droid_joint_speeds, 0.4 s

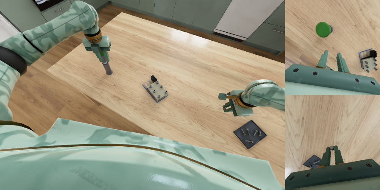R joints 73 73 -97 116 83 -82 -25, 390 -387 90, 11 -14 -98, 98 17 9, 13. L joints 70 49 -63 93 113 -118 90, 510 301 191, 0 0 -100, 19 -98 0, 29. Torso joints 346. Base. Camera 125 12 602, 45 9 -89, 19 -98 0

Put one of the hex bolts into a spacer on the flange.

[0.02, -0.31, 0.16, -0.16, 0.52, 0.18, -0.38, 0.97, 0.00, 0.00, 0.00, 0.00, 0.00, 0.00, 0.00, 0.74, 0.000, 0.000, 0.000, 0.000]
